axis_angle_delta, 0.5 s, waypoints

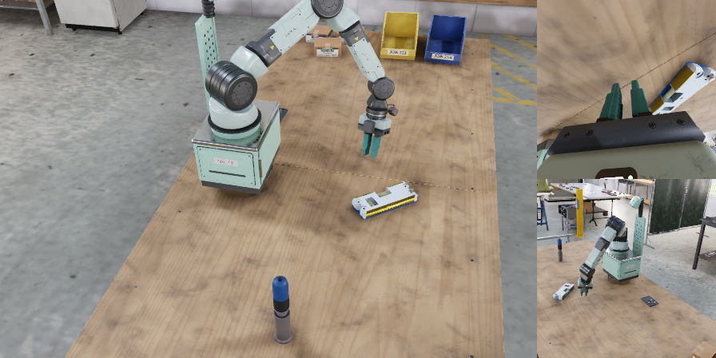R 398 148 66, -4 -33 -94, 91 -40 9, 20. Camera 523 -1309 1183, -24 72 -65, 96 27 -5

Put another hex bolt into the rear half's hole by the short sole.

position: -14.5 14.4 0.0; rotation: -0.31 -0.08 0.95 27.1
